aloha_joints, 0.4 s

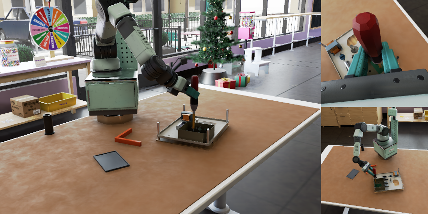R joints -11 52 22 91 49 56 52, 394 363 230, -41 71 -57, 87 49 0, 31. Camera 1654 177 572, -95 4 -30, 5 100 -2
[-0.197, 0.915, 0.380, 1.581, 0.847, 0.972, 0.906, 0.33]

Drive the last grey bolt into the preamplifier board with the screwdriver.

[-0.174, 0.999, 0.375, 1.546, 0.844, 0.970, 0.845, 0.00]
